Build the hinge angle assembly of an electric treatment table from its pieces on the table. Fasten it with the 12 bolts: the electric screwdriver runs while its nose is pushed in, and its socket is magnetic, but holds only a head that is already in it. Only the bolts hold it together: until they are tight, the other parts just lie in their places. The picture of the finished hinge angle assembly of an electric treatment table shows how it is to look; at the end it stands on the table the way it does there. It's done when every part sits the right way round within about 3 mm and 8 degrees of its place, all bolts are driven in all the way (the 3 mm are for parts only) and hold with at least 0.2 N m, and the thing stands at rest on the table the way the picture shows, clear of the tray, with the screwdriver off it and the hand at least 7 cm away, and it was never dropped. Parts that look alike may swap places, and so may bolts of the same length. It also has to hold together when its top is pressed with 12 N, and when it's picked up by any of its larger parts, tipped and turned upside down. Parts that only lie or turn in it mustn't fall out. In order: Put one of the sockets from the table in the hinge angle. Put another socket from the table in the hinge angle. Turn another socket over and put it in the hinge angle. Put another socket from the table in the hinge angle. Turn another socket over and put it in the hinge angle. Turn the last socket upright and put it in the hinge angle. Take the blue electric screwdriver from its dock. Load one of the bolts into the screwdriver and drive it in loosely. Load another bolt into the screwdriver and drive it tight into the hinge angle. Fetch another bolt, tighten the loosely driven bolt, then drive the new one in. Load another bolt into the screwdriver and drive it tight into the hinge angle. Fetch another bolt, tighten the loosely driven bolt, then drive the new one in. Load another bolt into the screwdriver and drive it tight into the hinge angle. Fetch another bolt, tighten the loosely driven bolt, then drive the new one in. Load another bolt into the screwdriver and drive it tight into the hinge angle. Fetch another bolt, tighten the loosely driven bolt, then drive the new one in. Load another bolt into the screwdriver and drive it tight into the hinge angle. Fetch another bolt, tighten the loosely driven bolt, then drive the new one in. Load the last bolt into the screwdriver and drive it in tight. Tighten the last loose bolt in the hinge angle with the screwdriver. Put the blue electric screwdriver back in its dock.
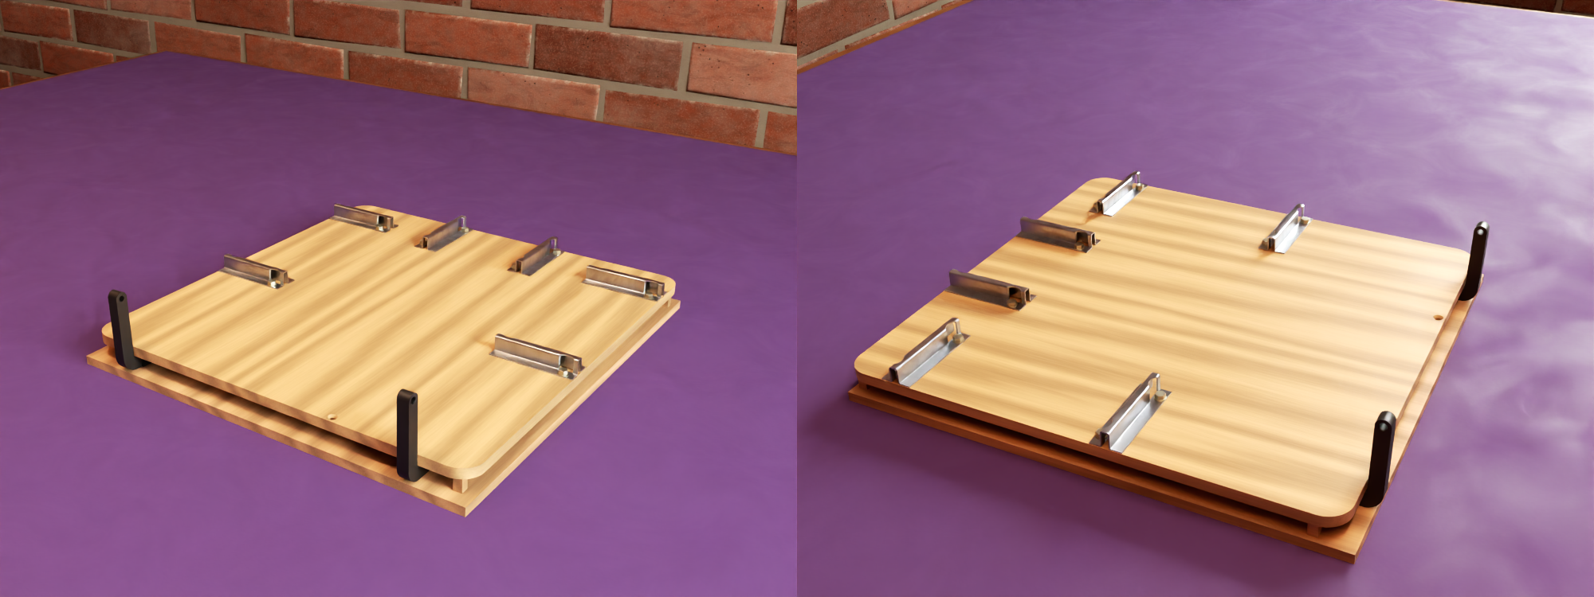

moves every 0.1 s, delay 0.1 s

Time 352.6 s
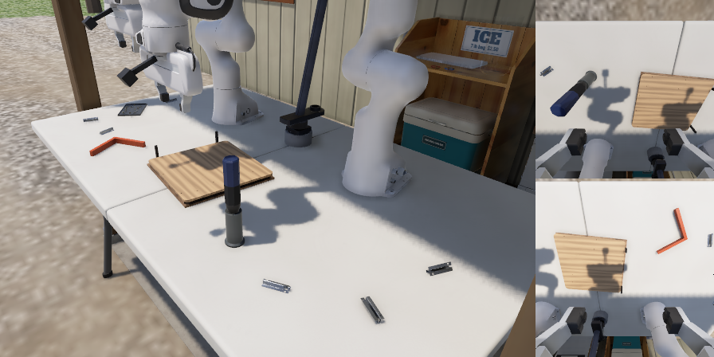C529 R404554538500600500437500577080e460481642 L449569458500600500437500577080e557483501

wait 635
R500500500500500500460 L500500500500500500460
R498503503500500500460 L503499497500502500460
R495507507500499500460 L508498492499504501460
R489514514500498500460 L516496484499508502460
R484521521500498500463 L524496477499513502468
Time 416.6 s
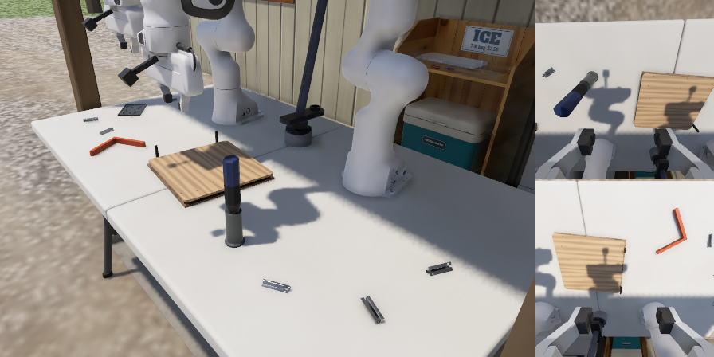C529 R403556539500600500436500577059e460481642 L451569457499600499439500579054e558483501

R479528527500497500500 L530500470498517502500
R477531530500497500500 L534504467498518503500
R477532531500497500500 L535510467499518503500
R476532532500497500500 L535516466499518504500
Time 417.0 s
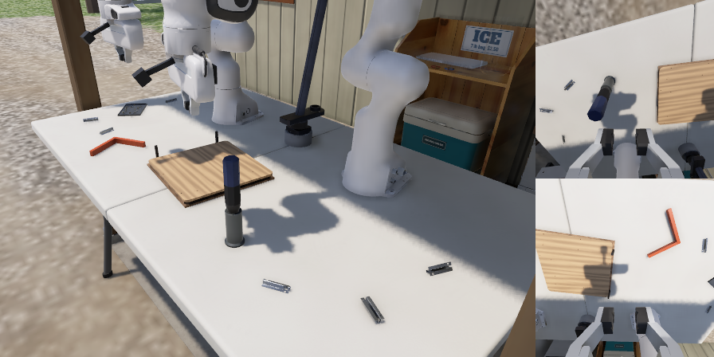C529 R395566549501600500433500574022e460481644 L462569446496600498459500591022e565482503

R477532532500496501500 L534524467499518503500
R477532533500496501500 L533529468499517503500
R477532532500497500500 L531533470499516503500
R476532532500497500500 L530537471499515503500
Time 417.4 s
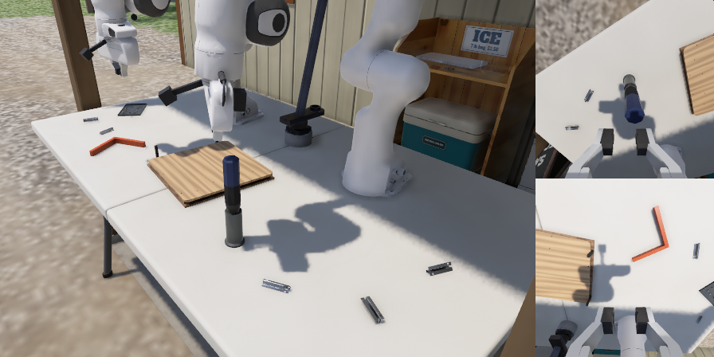C529 R385580563500600500429500570022e458481645 L476578432490600499484499599022e568481501

R477533532500497500500 L528540474499514503500
R476533532500497501500 L526541475500513503500
R476533532500497501500 L524543477500513503500
R476532532500496501500 L523545478500512502500
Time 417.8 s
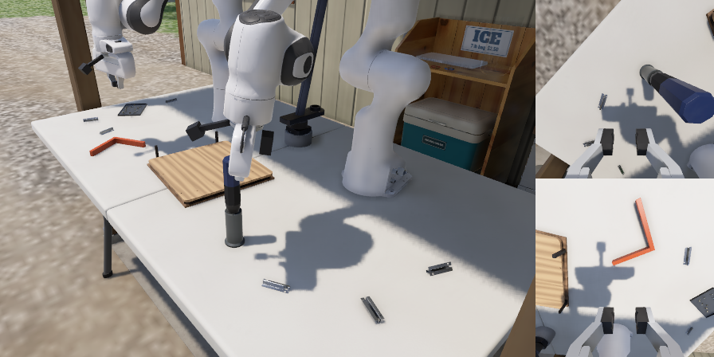C529 R375593576501600500426501567022e453481642 L488594420486599501506500600022e563483495

R475532532500497500500 L522546479500511502500
R475533532500497500500 L520546480500510502500
R476533532500497501500 L519547482500509502500
R477532532500497501500 L518548484500509502500
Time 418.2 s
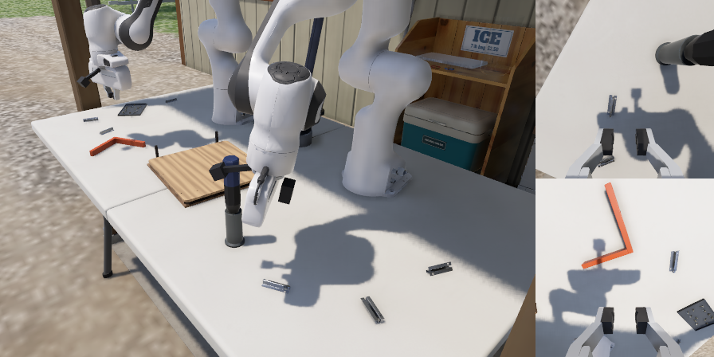C529 R364609591501600500422501562022e441484636 L498615410483598505525499597022e550489481

R476532532500497500500 L516543486500508502500
R476532532500497500500 L513535488500507502500
R476531531500497501500 L509524491500505501500
R477530530500497501500 L506517495500503500500
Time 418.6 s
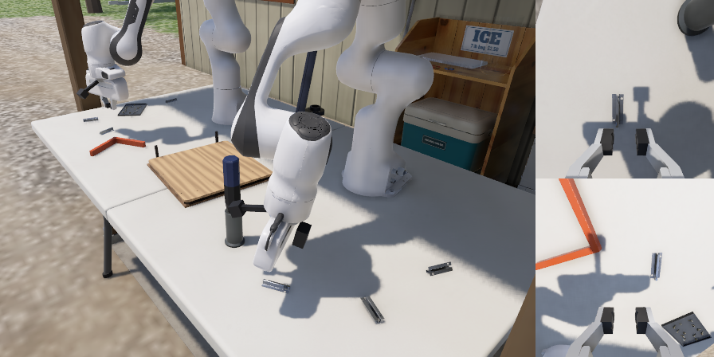C529 R355620603501600499419501558022e432487631 L503630405481598507535500594022e545495471

R480527526500497501500 L503508497
R483523522500498501500 L502503499
R488516516500499501500
R492511511500499500500
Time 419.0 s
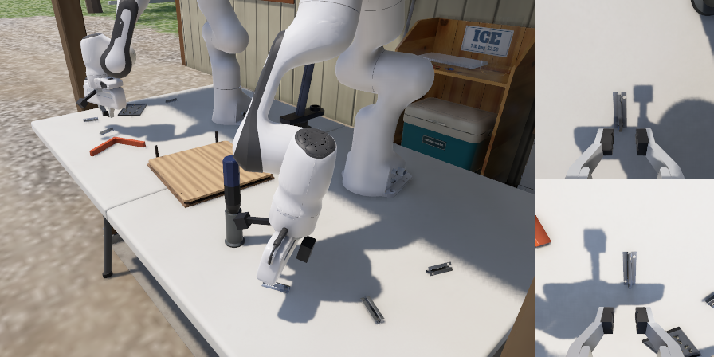C529 R347632614500600499416501555022e420494628 L505635403481598508538500593022e544498468

R496505505
hold
hold
hold
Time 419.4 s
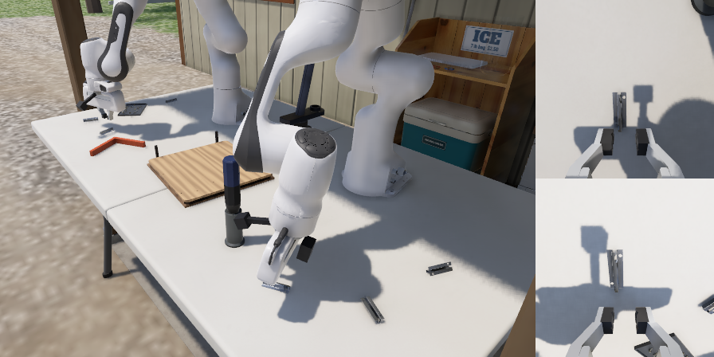C529 R345635618501600499416501554022e417496628 L505635404481598508538500593022e544498468

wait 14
R500501499 L500501499
R500504497 L499506498
R499507493 L498513497
R499512488 L498519497500499500500
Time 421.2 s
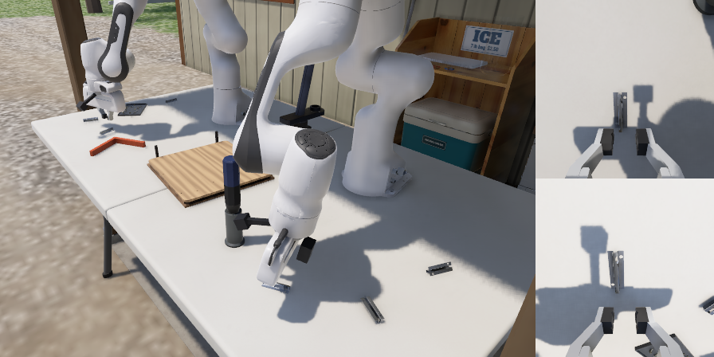C529 R345635617500600499416501554022e416496628 L505636403481598508538500593022e544498467

R499516485500499501500 L498521496
R499518488 L499518498500499501500
R499516493 L499512499
R499512497500500500500 L500505499
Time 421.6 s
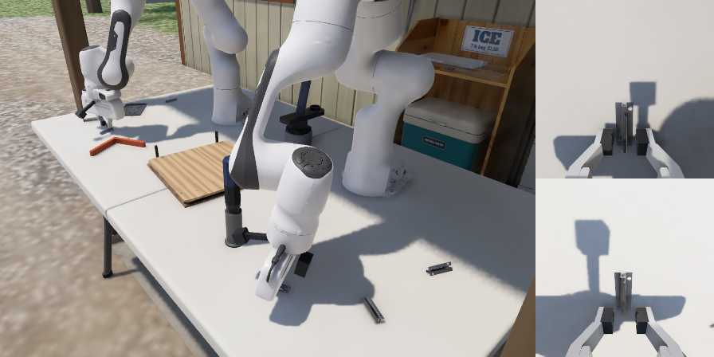C529 R345641612500600500415500553022e412500624 L504644402481598508537499593022e541504462

R500508499
R500504500
hold
hold
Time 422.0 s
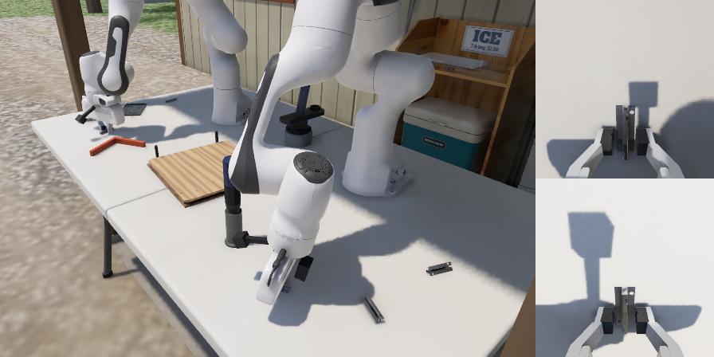C529 R344645611500600500415500553022e410503623 L504645402480598508536500593022e541505461

L500500500500500500478
hold
hold
hold
hold
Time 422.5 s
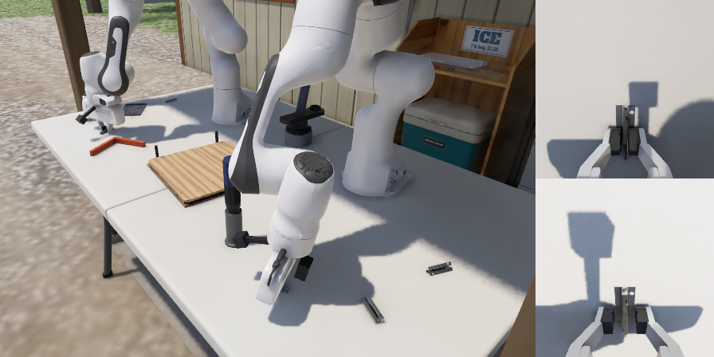C529 R344645611500600500415500553022e410503623 L504645402480598508536500593005e541505461

hold
R500500500500500500478
hold
hold
hold
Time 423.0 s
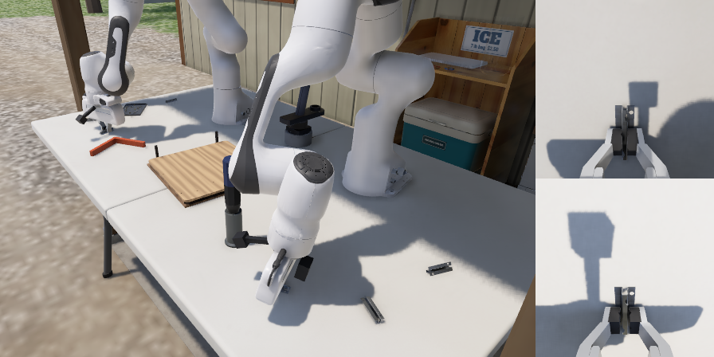C529 R344645611500600500415500553006e410503623 L504645402480598508536500593005e541505461

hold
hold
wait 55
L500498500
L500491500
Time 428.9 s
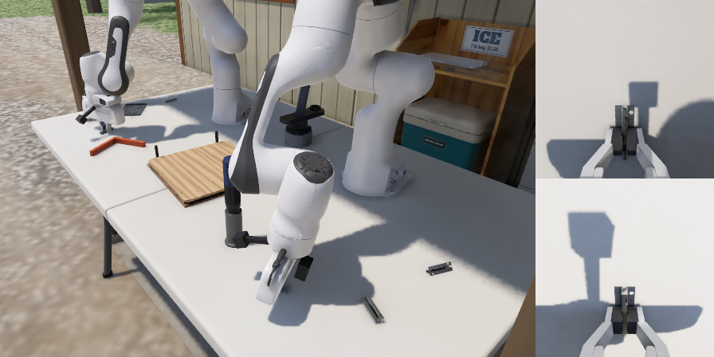C529 R344645611500600500415500553005e410503623 L504645402480598508536500593005e541505461

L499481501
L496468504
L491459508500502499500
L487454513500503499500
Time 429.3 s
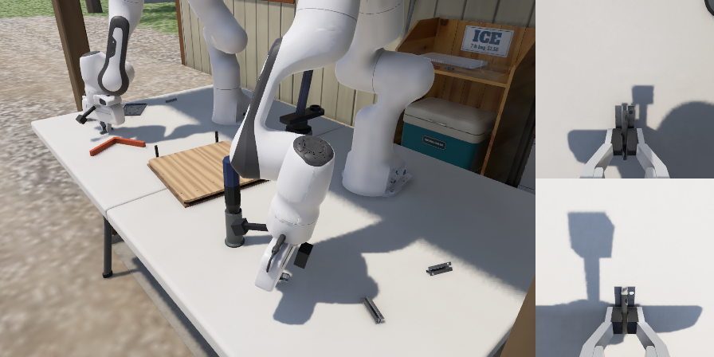C529 R344645611500600500415500553005e410503623 L503636403480598508536500593005e543500465

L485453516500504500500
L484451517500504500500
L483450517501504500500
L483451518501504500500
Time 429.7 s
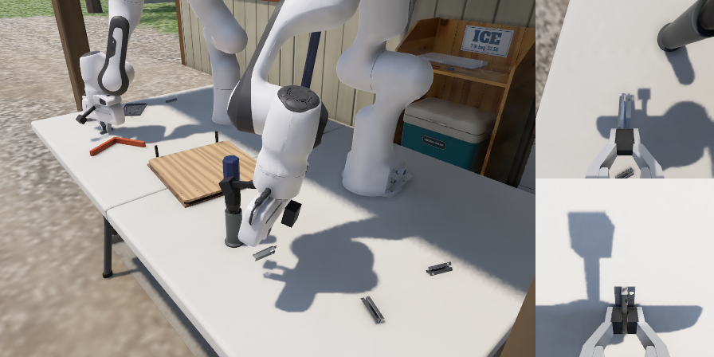C529 R344645611500600500415500553005e410503623 L497616410481598508541500591000e550490479

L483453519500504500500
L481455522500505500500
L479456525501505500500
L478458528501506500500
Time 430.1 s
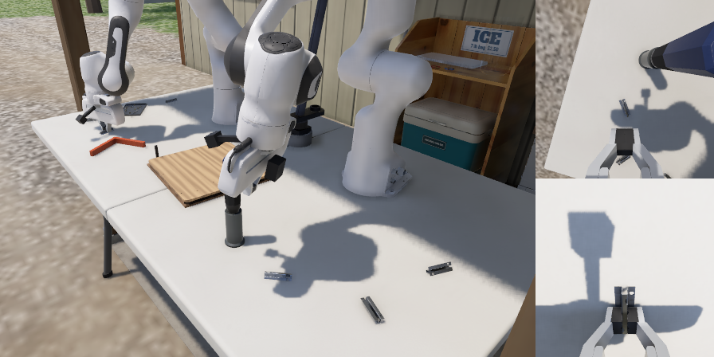C529 R344645611500600500415500553005e410503623 L490596418482598509547500588000e560484491

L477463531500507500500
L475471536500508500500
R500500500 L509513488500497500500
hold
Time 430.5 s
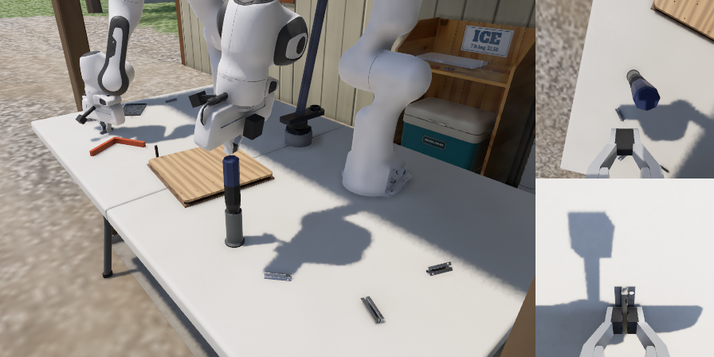C529 R344645611500600500415500553005e410503623 L481583431482598510555501584000e567482500

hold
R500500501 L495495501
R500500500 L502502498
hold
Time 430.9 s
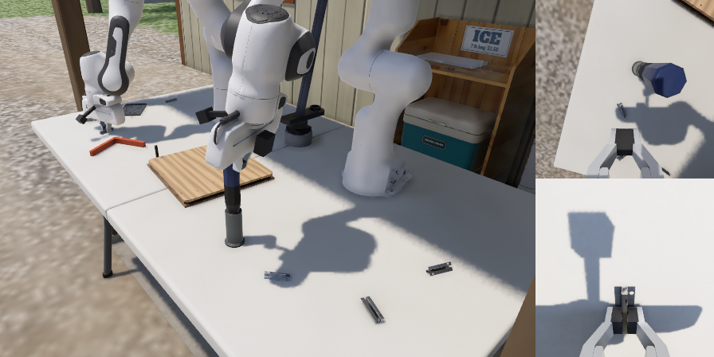C529 R344645611500600500415500553005e410503623 L486589423482598510549500587000e565482496

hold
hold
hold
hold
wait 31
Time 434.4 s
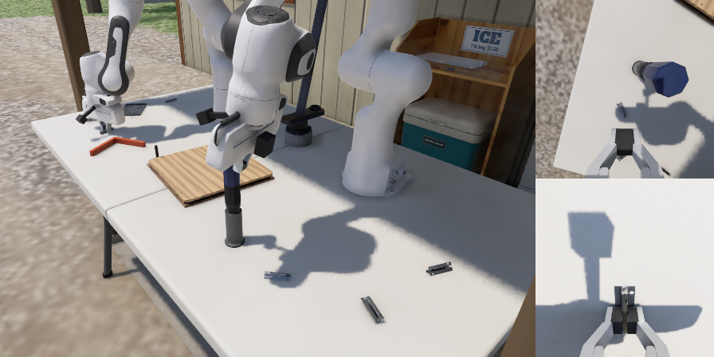C529 R344645611500600500415500553005e410503623 L486589423482598510549500587000e564482496

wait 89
R500500500 L500500501500500500522
R500494500 L504502504
R502487499 L510506508500499500500
R510478494500501500500 L517512513500497500500
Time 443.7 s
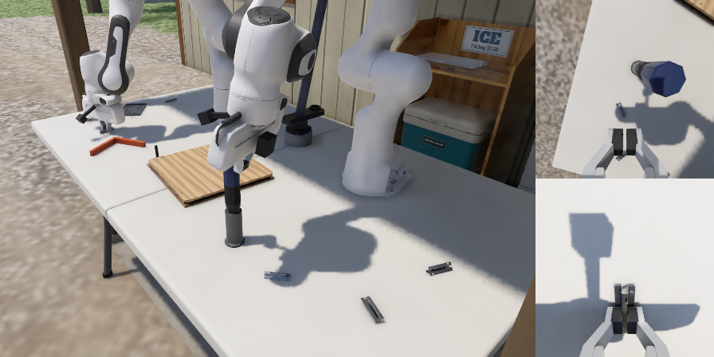C529 R345643611500600500415500553005e410502623 L488590424482598510549500587010e565482496

R523475487500502500500 L524518517500495500500
R535477480500503500500 L530524520500494500500
R543483476501503499500 L533529521500493500500
R546486474501503499500 L533533517501492500500
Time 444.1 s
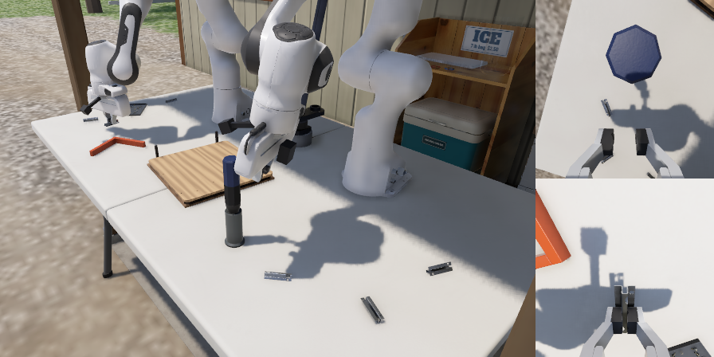C529 R355634605500600499417500556005e421495625 L498598431481598508542501591022e570481500

R545487473500503499500 L531536511501491499500
R545487473500503499500 L526540500500490499500
R546487474500504499500 L520543490500490499500
R546486474500504500500 L511542477500490499500
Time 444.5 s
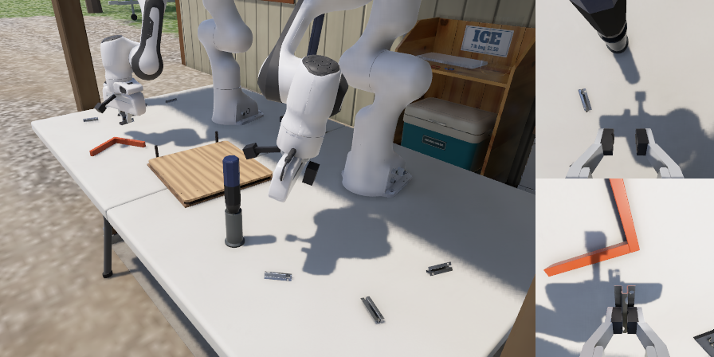C529 R374629594500600500420500560005e433488626 L510614434480598506530500595022e568482498

R546487474500503499500 L501537468500491500500
R546488473500503499500 L493531463500493500500
R547489473500503499500 L490527461500494499500
R548490473500503499500 L489521464500495500500
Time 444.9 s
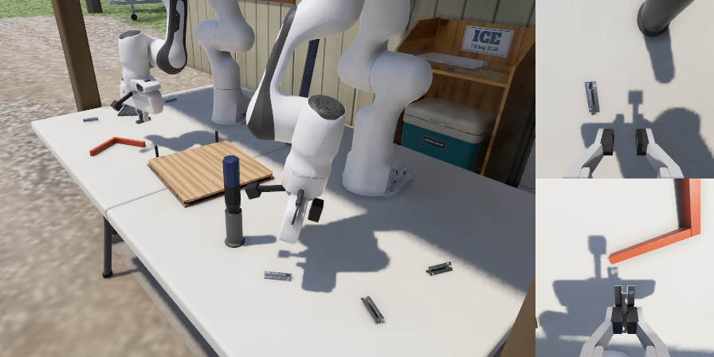C529 R393623583499600500424499565005e444484631 L510629420480598505518499598022e552488483

R548491472500503499500 L490516471499496500500
R548493472500503499500 L492510479499497500500
R548495472500503499500 L494506487
R548497472499504499500 L497502492
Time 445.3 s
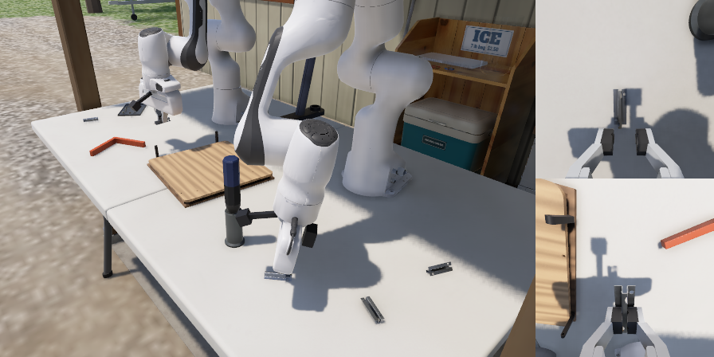C529 R413620571500600501427499569005e451482634 L507635410480598504513499599022e543495473

R549498472499504499500
R549498472500503500500
R548499472500503500500 L499500500
R548500472500503499500
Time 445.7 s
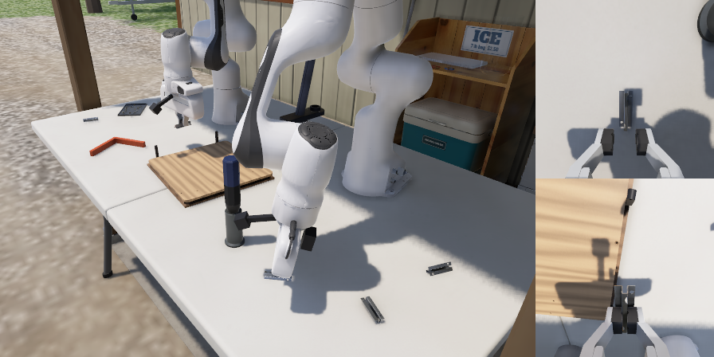C529 R433619560499600501432499573005e456482632 L506635408480598503513499599022e542496472

R548501472499503499500
R549501471499503499500
R549502471499504499500
R548504471500504499500
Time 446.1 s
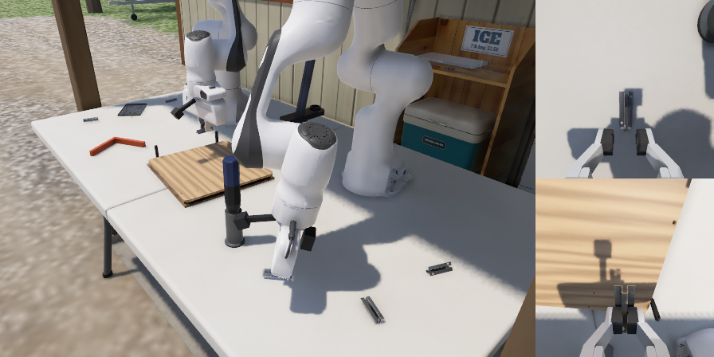C529 R453619548500600500436499577005e458483626 L506635408480598503513499599022e542496472

R547505472500503499500
R548505472500503499500
R549505472499503499500
R548506473499503500500
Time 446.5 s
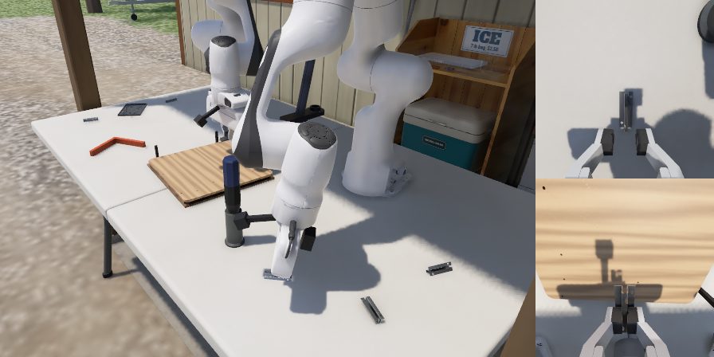C529 R473621536500600501440499580005e460487616 L506635408480598503513499599022e542496472

R545507474499503500500
R540506477499503499500
R533504481499503499500
R523502486
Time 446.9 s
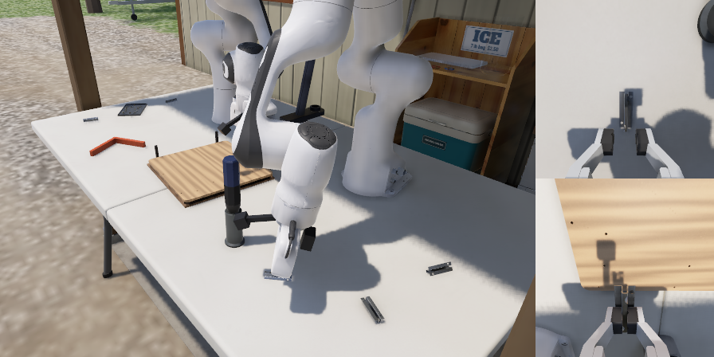C529 R490624526500600501444499583005e463492606 L506635408480598503513499599022e542496472

R515502490500501500500
R507501495
hold
R500500500
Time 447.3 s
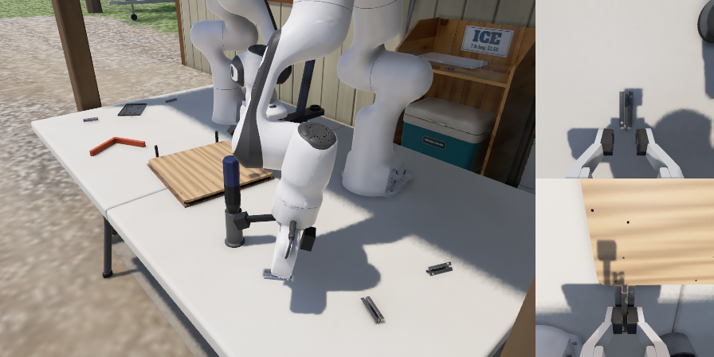C529 R496624523500600501445499584005e465494602 L506635408480598503513499599022e542496472

hold
hold
hold
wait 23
R499504498 L500504500
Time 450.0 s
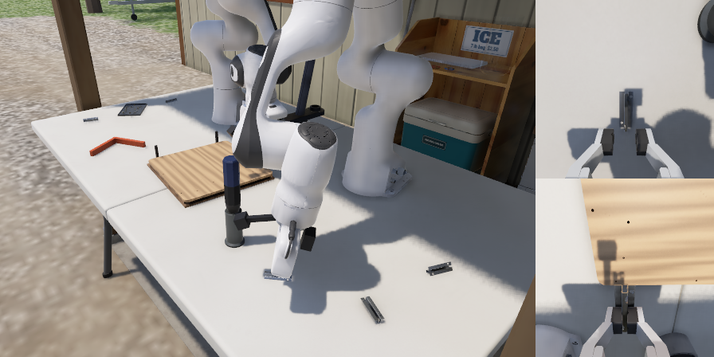C529 R496624523500600501445499584005e465494602 L506635408480598503513499599022e542496472

R499510497500500499500 L500511501
R498520495 L499518501
R497526493501499499500e502515480 L498521501
R497527494501499499500 L499519500500501500500
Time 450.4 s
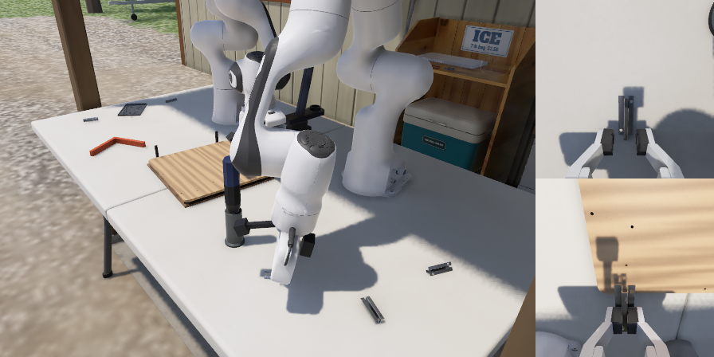C529 R495630521501600501445499584005e465497598 L506640409480598503513499599022e541499469

R499521496 L500514500
R500515498 L501508500
R500510500 L500503500500500500478
R500506500
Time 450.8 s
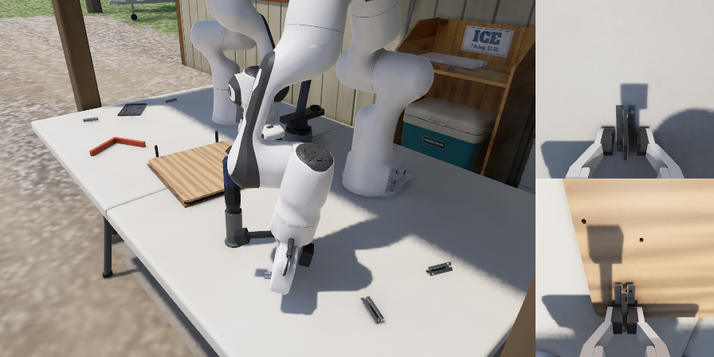C529 R495638520502600502445499583005e466502592 L506646409480598504514499599022e538503465

R500504500
hold
L500500500
hold
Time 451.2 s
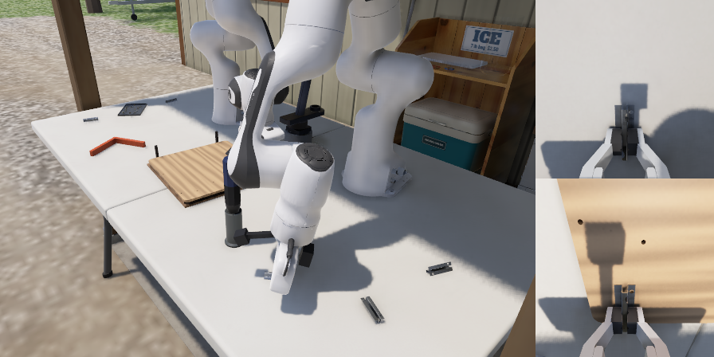C529 R495639520502600502445500583005e466503591 L506646409480598504514499599005e538503465

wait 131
R501501500
hold
hold
hold
hold
hold
hold
hold
hold
hold
hold
hold
hold
hold
hold
hold
hold
hold
hold
hold
hold
hold
hold
hold
hold
hold
hold
hold
hold
hold
hold
hold
hold
hold
hold
hold
hold
hold
hold
hold
hold
hold
hold
hold
hold
hold
hold
hold
hold
hold
hold
hold
hold
hold
hold
hold
hold
hold
hold
hold
hold
hold
hold
hold
hold
hold
hold
hold
hold
hold
hold
hold
hold
hold
hold
hold
hold
hold
hold
hold
hold
hold
R500501500500500500514
L500495500
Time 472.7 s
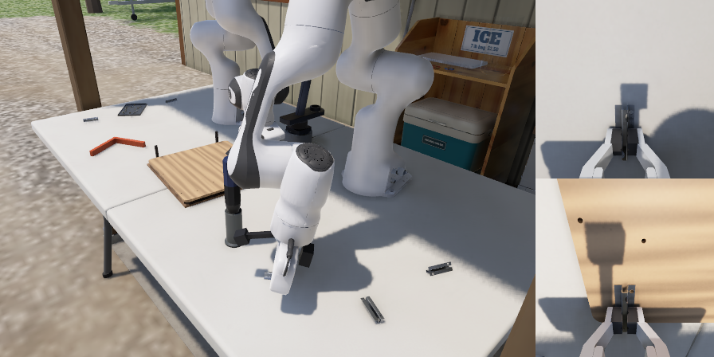C529 R495639520502600502445500583005e466503591 L506646409480598504514499599005e538503465

L500488500
L498475502
L496464507500502500500
L491454510500504500500
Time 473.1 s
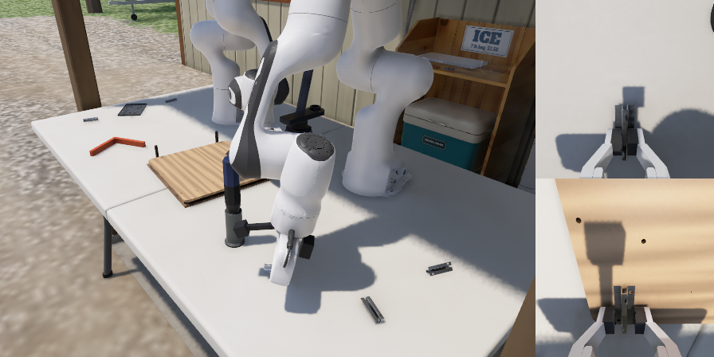C529 R495640520502600502445499583019e466504590 L505639409480598503514499599005e540499469

L489451514500505500500
R500495500 L487449516500505500500
R500488501 L487448517501505500500
R495479503500499499500 L487448517501505500500
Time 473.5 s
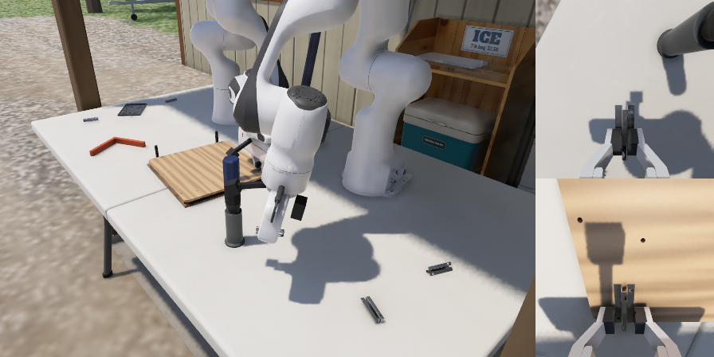C529 R495638520502600502445500583019e466503591 L501618415480598504520500598005e550489482

R487473508501497499540 L486449518501506500500
R475478515502495498540 L485451520500507500500
R464490524503492497540 L483453523500507500500
R456500529503491497540 L481457527501508500500
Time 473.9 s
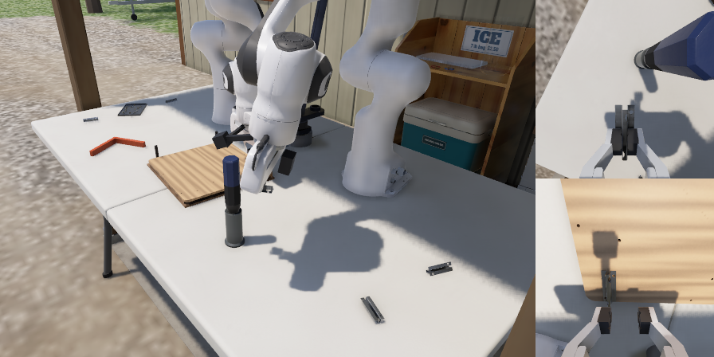C529 R488629525503600503440500580034e463496599 L495597423481598506529500596005e565482495

R455501530503490497531 L479461532501509500500
R455501531504490497500 L477469537501511500500
R455501531504490497500 L474478542500513500500
R455501531504491497500 L473488546501514500500
